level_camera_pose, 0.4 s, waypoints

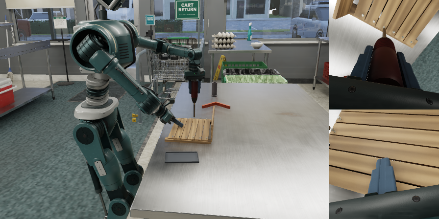R 73 597 1526, 75 64 18, 22 1 -98, 0. L 158 446 1652, 0 100 1, -100 0 -9, 37. Base. Camera 631, -1 32 95, 100 2 0
R518649632575564518522501402000 L540611663500600501400500491037 B500500500

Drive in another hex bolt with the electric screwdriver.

R518651631574565517522500402000 L540612663500600501400500491000
